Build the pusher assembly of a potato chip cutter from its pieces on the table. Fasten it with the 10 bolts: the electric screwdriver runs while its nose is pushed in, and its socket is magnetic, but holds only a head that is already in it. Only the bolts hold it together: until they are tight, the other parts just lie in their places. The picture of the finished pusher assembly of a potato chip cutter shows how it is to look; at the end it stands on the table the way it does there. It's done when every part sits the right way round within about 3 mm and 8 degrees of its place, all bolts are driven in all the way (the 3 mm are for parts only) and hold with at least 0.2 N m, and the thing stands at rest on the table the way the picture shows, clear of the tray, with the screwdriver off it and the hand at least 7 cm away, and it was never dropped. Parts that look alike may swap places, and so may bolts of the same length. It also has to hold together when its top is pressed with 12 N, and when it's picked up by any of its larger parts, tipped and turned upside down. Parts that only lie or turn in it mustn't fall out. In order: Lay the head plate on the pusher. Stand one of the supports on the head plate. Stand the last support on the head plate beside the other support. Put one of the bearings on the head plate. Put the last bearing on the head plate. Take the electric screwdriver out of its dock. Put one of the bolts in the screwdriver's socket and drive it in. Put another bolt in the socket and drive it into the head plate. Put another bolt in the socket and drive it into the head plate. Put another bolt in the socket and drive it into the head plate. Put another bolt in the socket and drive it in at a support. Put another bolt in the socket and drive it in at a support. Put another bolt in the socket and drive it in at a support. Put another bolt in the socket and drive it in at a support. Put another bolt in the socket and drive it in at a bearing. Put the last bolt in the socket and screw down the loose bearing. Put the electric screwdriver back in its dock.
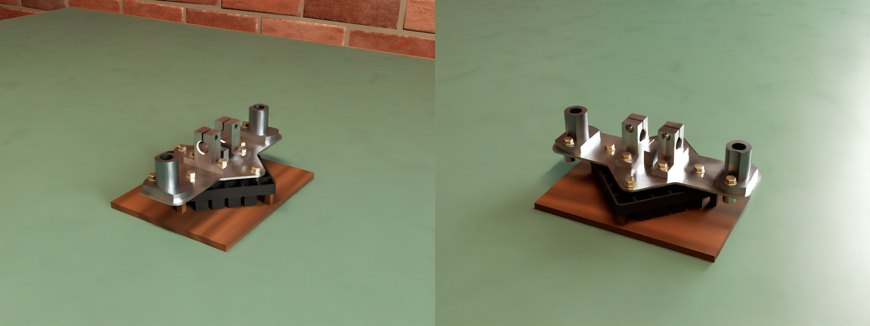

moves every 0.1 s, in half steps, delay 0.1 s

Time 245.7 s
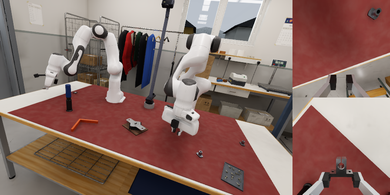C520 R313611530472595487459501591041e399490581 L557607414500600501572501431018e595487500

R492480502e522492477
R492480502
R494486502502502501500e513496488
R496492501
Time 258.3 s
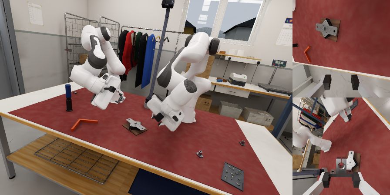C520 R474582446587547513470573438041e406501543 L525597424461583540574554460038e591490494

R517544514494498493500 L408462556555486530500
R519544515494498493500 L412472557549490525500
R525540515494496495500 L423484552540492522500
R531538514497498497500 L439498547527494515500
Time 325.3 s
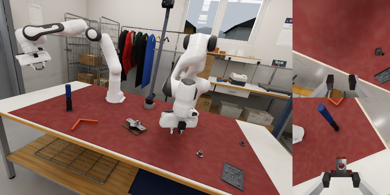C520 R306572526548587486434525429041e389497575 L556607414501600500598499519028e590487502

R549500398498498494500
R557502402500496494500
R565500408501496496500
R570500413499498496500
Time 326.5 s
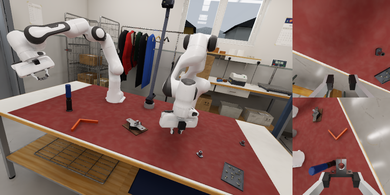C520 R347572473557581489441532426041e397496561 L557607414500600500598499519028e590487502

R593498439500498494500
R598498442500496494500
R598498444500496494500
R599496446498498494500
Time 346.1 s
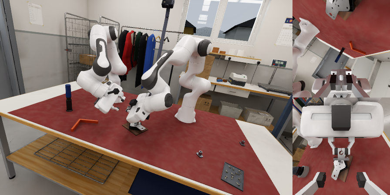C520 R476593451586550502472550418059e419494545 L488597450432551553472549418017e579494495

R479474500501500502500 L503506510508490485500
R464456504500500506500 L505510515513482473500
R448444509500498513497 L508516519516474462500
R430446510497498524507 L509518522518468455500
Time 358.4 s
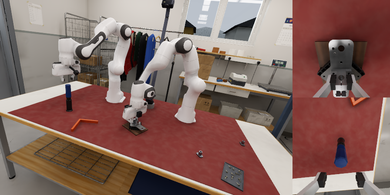C520 R366582509500600500455500410056e445480583 L498633476500600500569500572023e561496520

hold
hold
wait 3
L500498500
L500492500
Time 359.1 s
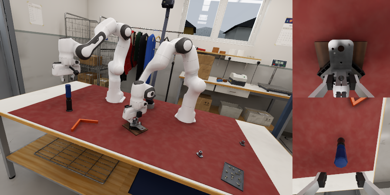C520 R366582509500600500455500410056e445480583 L498633476500600500569500572028e560496520

L500484500
L499474498
L505464496
L512456492
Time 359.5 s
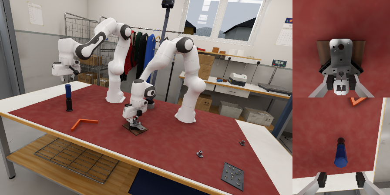C520 R366582509500600500455500410056e445480583 L498630476500600500570500572028e563495520

L525454484
L542460471
L558472456502502499512
L570486440
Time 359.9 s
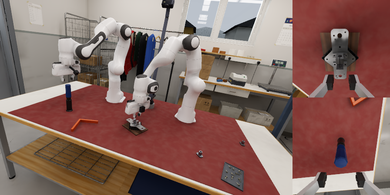C520 R366582509500600500455500410056e445480583 L503621473500600500570500572028e572489520

L575496430500502500500
L573498422499502498500
L569498417499504498500
L571498417
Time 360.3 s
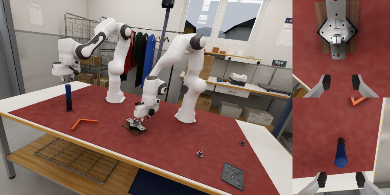C520 R366582509500600500455500410056e445480583 L518619459500600501571500570040e578487516

L577502421500502500500
L581500426500502500500
L582500430
L584498432498502499500
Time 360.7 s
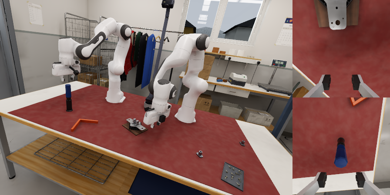C520 R366582509500600500455500410056e445480583 L534619443500600501573499568040e581487511

L587500435e507502481
L589498441500502500500
L591498448500502500500
L596496451
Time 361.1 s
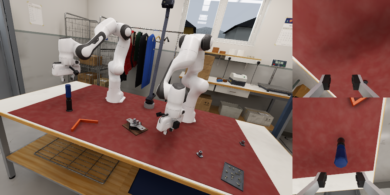C520 R366582509500600500455500410056e445480583 L553618429500600501574500567040e584487506

L600496456499502498500
L601498462
L602500470500502500500
L605502480500502500500
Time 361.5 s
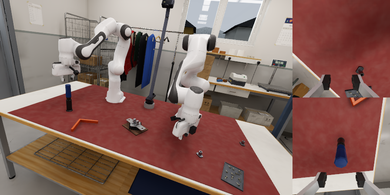C520 R366582509500600500455500410056e445480583 L571617421500600501576499565040e589487503

L601504489499502498500
L589510499498502499500
L570518504
L547528505
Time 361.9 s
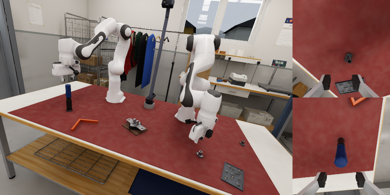C520 R366582509500600500455500410056e445480583 L593618417500600501577500564040e594487500

L526538503501502498500
L511542501
L502536499
L500526500
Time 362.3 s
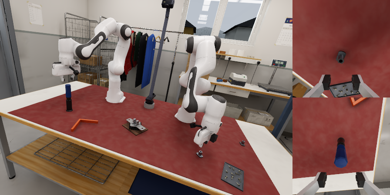C520 R367582509500600500455500410056e445480583 L602626418500600501578499563040e592490495

L499514498
L500506500
hold
hold
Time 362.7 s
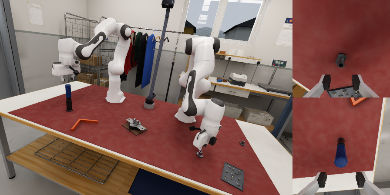C520 R366582509500600500455500410056e445480583 L602629418500600501578499563040e590492492

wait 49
L500500500500500500494
L499508498
L499520498
L499532498501498502500e483520476
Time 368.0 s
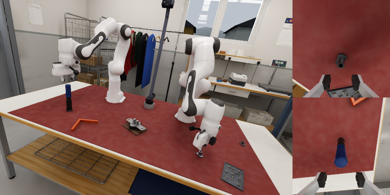C520 R366582509500600500455500410056e445480583 L602630418500600501578499563034e590492491

L499538498
L500538500
L501532502
L500522500
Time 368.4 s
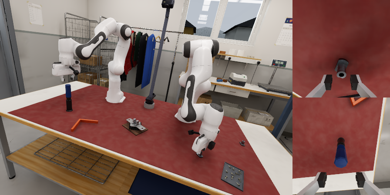C520 R367582509500600500455500410056e445480583 L602637418500600501577500564034e587497485

L500516500
hold
L500506500
hold
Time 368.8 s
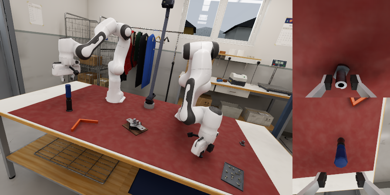C520 R366582509500600500455500410056e445480583 L602641418500600501577500564034e586499482

hold
hold
L500500500498500501466
hold
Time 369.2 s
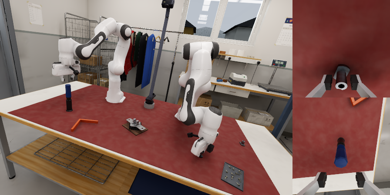C520 R366582509500600500455500410056e445480583 L602641418500600501577500563034e586499482

hold
hold
hold
hold
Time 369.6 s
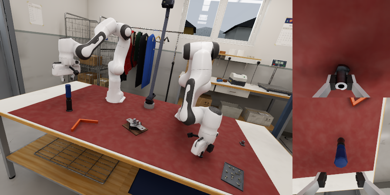C520 R366582509500600500455500410056e445480583 L602642418499600500577500563018e587499482

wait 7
L501496502
L501492502
L500478500
L499464498
L499458498
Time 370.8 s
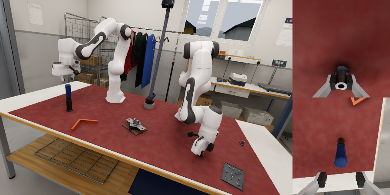C520 R366582509500600500455500410056e445480583 L602640418499600500577500564018e587498484

L500466500
L500480500
hold
hold
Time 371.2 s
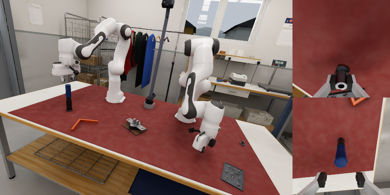C520 R366582509500600500455500410056e445480583 L601632418499600500577501563018e589494489

hold
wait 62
L500498500
L494488502500502500500
L489474505500506500500
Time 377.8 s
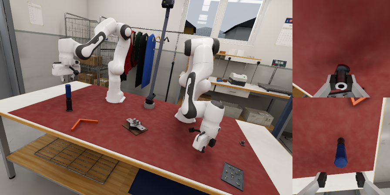C520 R366582509500600500455500410056e445480583 L602632418499600500577500564018e589494489

L477458507500512500500
L465446508502516499500
L443446504502518499500
L426456503500520500500
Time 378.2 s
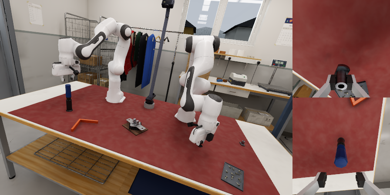C520 R366582509500600500455500410056e445480583 L595623419500600500583500556018e592489497

L407476504500522500500
L394492508500522500500
L391500519500522500500
L396500530500520500500
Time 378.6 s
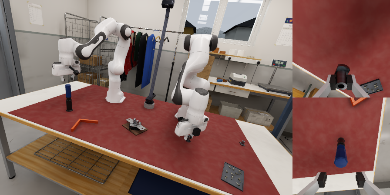C520 R367582509500600500455500410056e445480583 L575619421500600501591499542018e591487502

L402500541500520500500
L400498550501520502500
L402496556501520502500
L405498559500520500500
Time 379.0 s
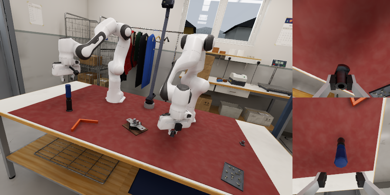C520 R366582509500600500455500410056e445480583 L554619430500600501596500529018e587487505

L408498564500522500500
L413498565501522502500
L414500569501520502500
L418502574502520499500
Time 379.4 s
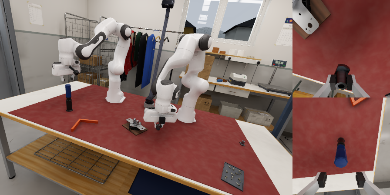C520 R366582509500600500455500410056e445480583 L534618443500600500599500514018e584486509

L421502579502522499500
L426500582501522502500e481502527
L427500586501522502500
L429498585500524500500
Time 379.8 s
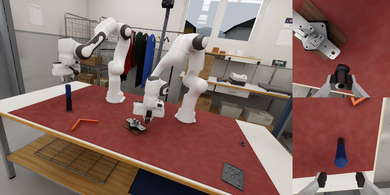C520 R366582509500600500455500410056e445480583 L518619460500600501600500498018e580487514

L427498580500524500500
L424498576501524502500
L422500569502524501500
L421502559502522499500
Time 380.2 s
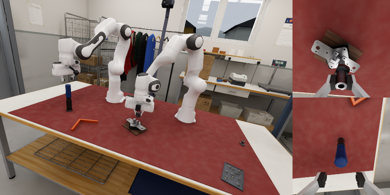C520 R366582509500600500455500410056e445480583 L504618474501600500598499482018e575488519

L434512544500520500500
L449520534501516502500
L472530519501512502500
L487536506501510502500
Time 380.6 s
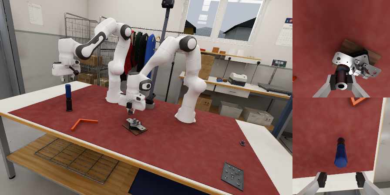C520 R367582509500600500455500410056e445480583 L489621485501600501594499467018e567492520

L498540501501508502500
L502536499500506500500
L502526499500506500500
L500514500
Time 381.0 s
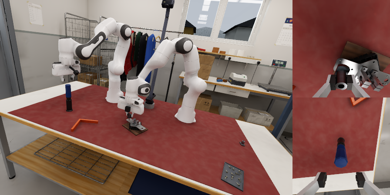C520 R366582509500600500455500410056e445480583 L488629486501600501592499461018e562496519

L500506500
L500502500
hold
hold
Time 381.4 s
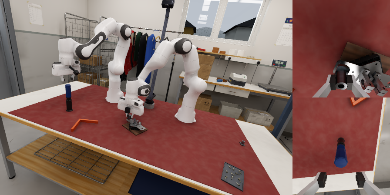C520 R366582509500600500455500410056e445480583 L488631486501600501592500461018e560497519

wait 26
L500500500
L500504500498502501500
L500506500
L500510500
L499508498
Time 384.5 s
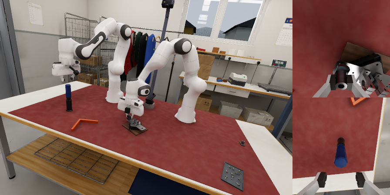C520 R366582509500600500455500410056e445480583 L488632486501600500592500460018e560497519

L500508500
L500506500
hold
L500502500
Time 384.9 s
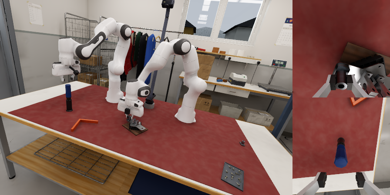C520 R366582509500600500455500410056e445480583 L488633486501600500592500460018e559498518

hold
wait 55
L500502500500500500515
L500502500500500500511
hold
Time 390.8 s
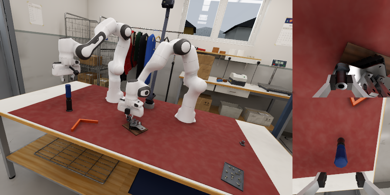C520 R366582509500600500455500410056e445480583 L488633486500600500592500460022e559498518

hold
hold
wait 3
L499498498
L499494498
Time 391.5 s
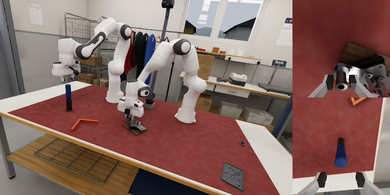C520 R366582509500600500455500410056e445480583 L488634486501600500592500460029e559498518

L500490500
L500480500
L500468500
L507456496
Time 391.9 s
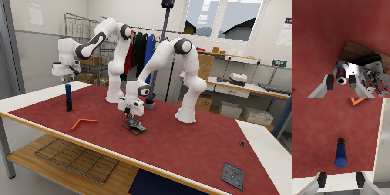C520 R366582509500600500455500410056e445480583 L488631485501600500591500460029e560497519

L519452492500500500511
L541458484500498500500
L561468474500496500500
L577480457
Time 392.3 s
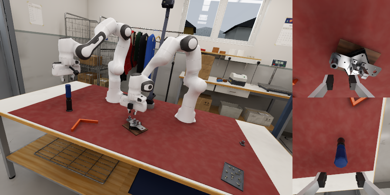C520 R366582509500600500455500410056e445480583 L492622484500600500592500460029e568491519

L582488445502496499500
L579494429501494498500
L571496417499494498500
L567498409500496500500
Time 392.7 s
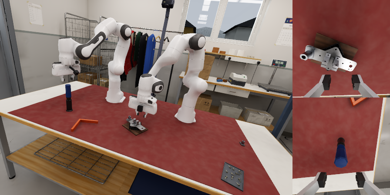C520 R366582509500600500455500410056e445480583 L509619473500600501593500463040e578487517

L569500407500494500500
L570500411
L573500416499496498500
L577500421499496498500
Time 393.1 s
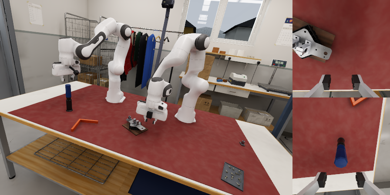C520 R366582509500600500455500410056e445480583 L526619452500600501594500466040e582486512

L581498426500496500500
L585498433500496500500
L590498438e518498489
L596500443498496499500
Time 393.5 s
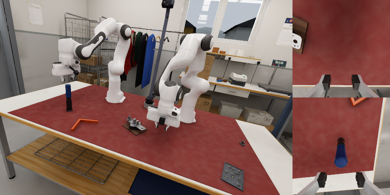C520 R366582509500600500455500410056e445480583 L543618437500600501595500468040e586486508

L596502445
L596504445
L595504447500498500500
L599502454500496500500
